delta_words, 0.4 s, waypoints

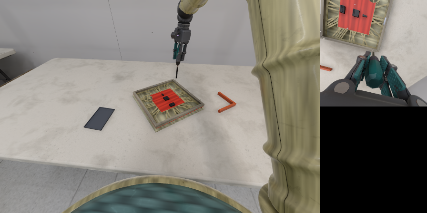R 114 293 734, -5 100 -3, -46 1 89, 27. Base. Head 6 44. Camera 1259, 0 70 71, 100 0 0

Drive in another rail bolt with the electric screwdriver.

R left 3 down 1 near 5 tipaway 0 close 26 B500500500 E498500
